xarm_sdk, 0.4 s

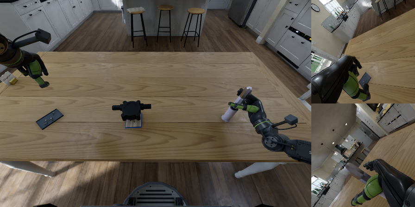R 497 -377 159, 71 71 0, 71 -71 0, 96, tips 15 -12 123, 21 106 124, 4 106 126, -12 107 122, -27 103 103. L 464 400 287, 0 1 -100, -87 -50 0, 34, tips 15 -13 109, 15 -80 110, 6 -44 74, -10 -40 66, -21 -39 59. Base. Head 0 50. Camera 98 0 589, 64 0 -77, 0 -100 0
right.set_servo_cartesian([497.2, -376.7, 159.3, -100.2, -89.7, -34.8])
right.set_gripper_position(850)
right.move_thumb(15.1, -12.2, 122.8)
right.move_index(20.9, 106.1, 124.1)
right.move_middle(4.1, 105.9, 125.6)
right.move_ring(-12.2, 107.2, 121.5)
right.move_little(-27.3, 102.7, 102.8)
left.set_servo_cartesian([464.0, 400.1, 287.0, -179.8, 0.3, -60.1])
left.set_gripper_position(297)
left.move_thumb(15.4, -13.5, 109.4)
left.move_index(15.2, -80.2, 110.2)
left.move_middle(6.3, -43.9, 74.0)
left.move_ring(-10.1, -40.2, 66.1)
left.move_little(-21.3, -39.0, 59.2)
base.move(0.0, 0.0, 0.0)
head.move(0.0, 49.9)

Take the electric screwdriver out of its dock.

right.set_servo_cartesian([521.8, -349.7, 159.6, -132.6, -89.9, -2.3])
right.move_thumb(15.1, -12.3, 122.8)
right.move_index(20.4, 106.1, 124.1)
right.move_middle(4.1, 105.4, 125.4)
right.move_ring(-12.2, 106.6, 121.1)
right.move_little(-27.2, 102.7, 102.8)
left.set_servo_cartesian([464.1, 400.2, 286.8, -179.8, 0.2, -60.1])
left.set_gripper_position(301)
left.move_thumb(15.5, -12.8, 109.5)
left.move_index(15.0, -80.2, 110.1)
left.move_middle(6.3, -44.0, 73.6)
left.move_ring(-10.2, -40.2, 65.4)
left.move_little(-20.9, -39.5, 58.9)
base.move(0.0, 0.1, 0.0)
